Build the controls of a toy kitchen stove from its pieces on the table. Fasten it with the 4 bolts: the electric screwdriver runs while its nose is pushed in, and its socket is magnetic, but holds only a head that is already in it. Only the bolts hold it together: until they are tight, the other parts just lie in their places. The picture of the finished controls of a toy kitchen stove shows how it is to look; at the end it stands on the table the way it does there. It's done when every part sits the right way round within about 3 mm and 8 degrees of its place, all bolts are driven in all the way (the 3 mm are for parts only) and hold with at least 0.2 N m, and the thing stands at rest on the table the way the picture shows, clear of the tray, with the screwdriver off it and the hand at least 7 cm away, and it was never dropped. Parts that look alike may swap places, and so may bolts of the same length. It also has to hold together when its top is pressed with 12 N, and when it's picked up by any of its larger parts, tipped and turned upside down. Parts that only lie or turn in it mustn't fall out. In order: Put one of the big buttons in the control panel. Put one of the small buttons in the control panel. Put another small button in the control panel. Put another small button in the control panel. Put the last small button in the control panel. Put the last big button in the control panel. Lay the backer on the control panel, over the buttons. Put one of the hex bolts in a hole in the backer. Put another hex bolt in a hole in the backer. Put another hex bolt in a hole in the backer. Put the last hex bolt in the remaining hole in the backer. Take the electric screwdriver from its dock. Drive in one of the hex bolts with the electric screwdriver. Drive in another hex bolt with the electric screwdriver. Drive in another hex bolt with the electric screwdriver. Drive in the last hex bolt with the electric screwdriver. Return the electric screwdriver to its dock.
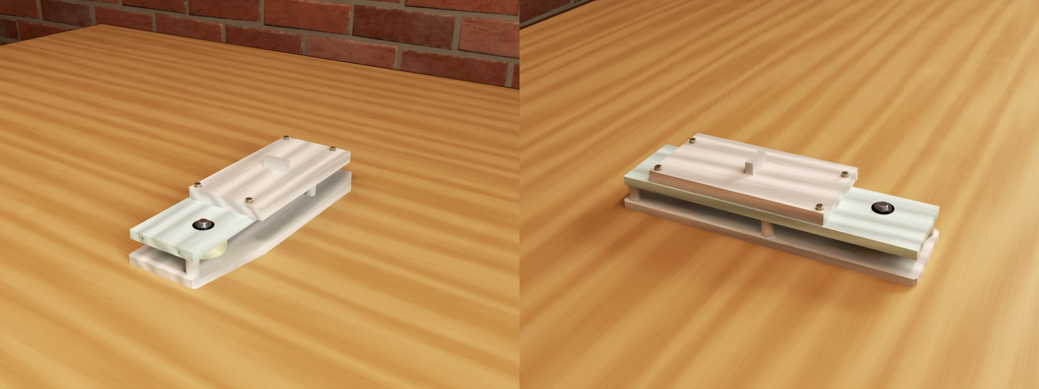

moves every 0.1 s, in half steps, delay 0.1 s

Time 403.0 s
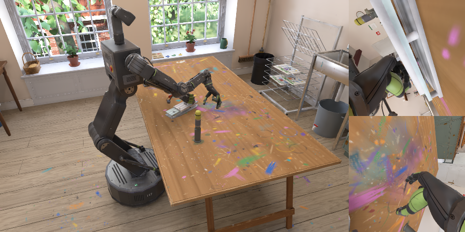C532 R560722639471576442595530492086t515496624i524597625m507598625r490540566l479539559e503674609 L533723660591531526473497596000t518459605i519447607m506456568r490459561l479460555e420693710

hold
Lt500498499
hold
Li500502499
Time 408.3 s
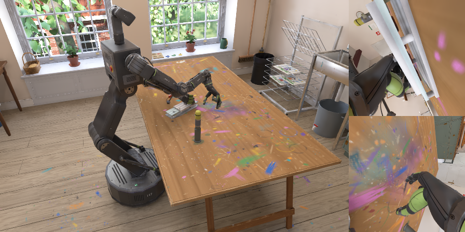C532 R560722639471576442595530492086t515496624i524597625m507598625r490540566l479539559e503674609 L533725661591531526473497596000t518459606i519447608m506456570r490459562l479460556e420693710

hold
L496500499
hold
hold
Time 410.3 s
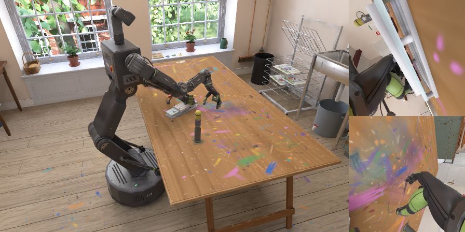C532 R560722639471576442595530492086t515496624i524597625m507598625r490540566l479539559e503674609 L533725661591531526473497596004t518466606i518440608m507456574r490460566l479461559e419693709

hold
hold
hold
hold
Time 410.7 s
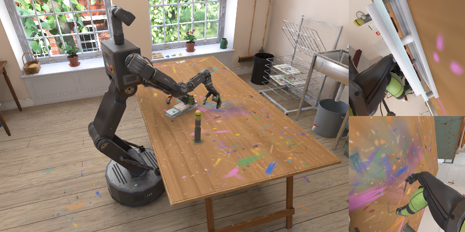C532 R560722639471576442595530492086t515496624i524597625m507598625r490540566l479539559e503674609 L533725661591531526473497596004t518466606i518440608m507456574r490460566l479461560e419693709

hold
hold
hold
hold
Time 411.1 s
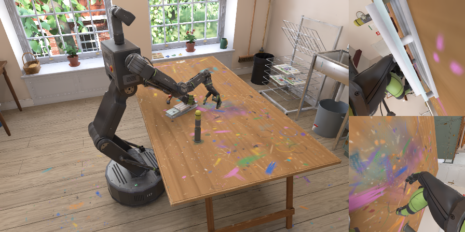C532 R560722639471576442595530492086t515496624i524597625m507598625r490540566l479539559e503674609 L533725661591531526473497596004t518466606i518440608m507456574r490460566l479461560e419693709

hold
hold
hold
hold
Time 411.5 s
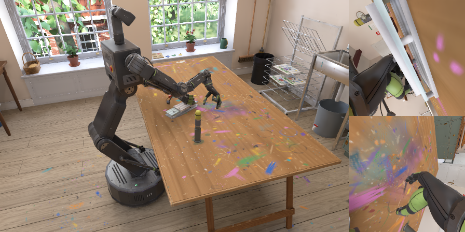C532 R560722639471576442595530492086t515496624i524597625m507598625r490540566l479539559e503674609 L533725661591531526473497596004t518466606i518440608m507456574r490460566l479461560e419693709

hold
hold
hold
hold
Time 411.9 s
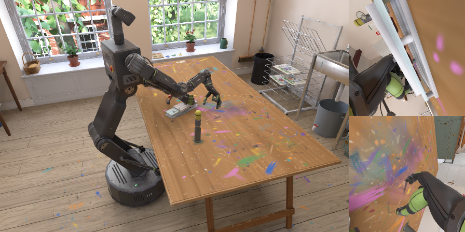C532 R560722639471576442595530492086t515496624i524597625m507598625r490540566l479539559e503674609 L533725661591531526473497596004t518466606i518440608m507456574r490460566l479461560e419693709

hold
hold
hold
hold
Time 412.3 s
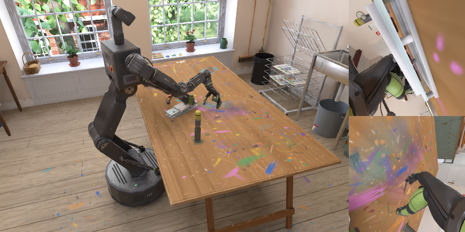C532 R560722639471576442595530492086t515496624i524597625m507598625r490540566l479539559e503674609 L533725661591531526473497596004t518466606i518440608m507456574r490460566l479461560e419693709

hold
hold
hold
hold
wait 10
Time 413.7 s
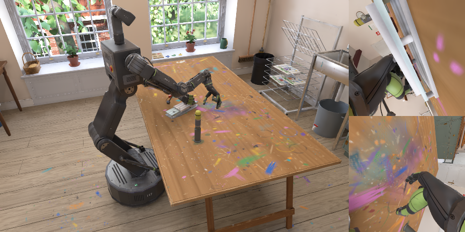C532 R560722639471576442595530492086t515496624i524597625m507598625r490540566l479539559e503674609 L533725661591531526473497596004t518466606i518440608m507456574r490460566l479461560e419693709

hold
hold
hold
hold
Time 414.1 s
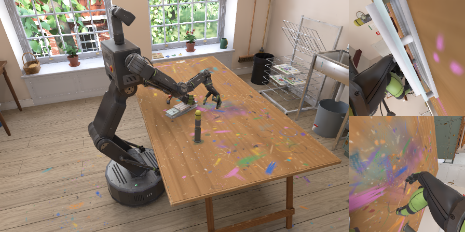C532 R560722639471576442595530492086t515496624i524597625m507598625r490540566l479539559e503674609 L533725661591531526473497596004t518466606i518440608m507456574r490460566l479461560e419693709

hold
hold
hold
hold
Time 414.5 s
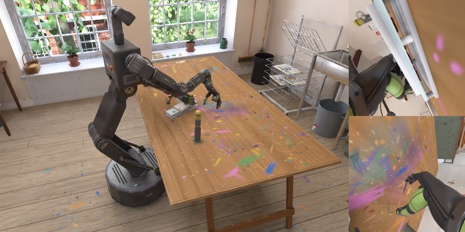C532 R560722639471576442595530492086t515496624i524597625m507598625r490540566l479539559e503674609 L533725661591531526473497596004t518466606i518440608m507456574r490460566l479461560e419693709

hold
hold
hold
hold
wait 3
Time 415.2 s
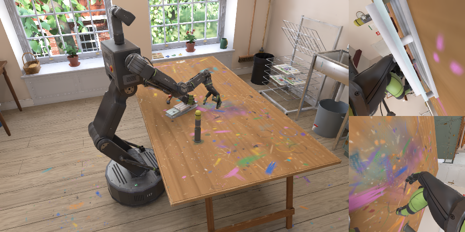C532 R560722639471576442595530492086t515496624i524597625m507598625r490540566l479539559e503674609 L533725661591531526473497596004t518466606i518440608m507456574r490460566l479461560e419693709

hold
hold
hold
hold
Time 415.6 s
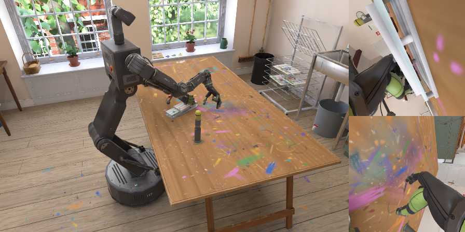C532 R560722639471576442595530492086t515496624i524597625m507598625r490540566l479539559e503674609 L533725661591531526473497596004t518466606i518440608m507456574r490460566l479461560e419693709

hold
hold
hold
hold
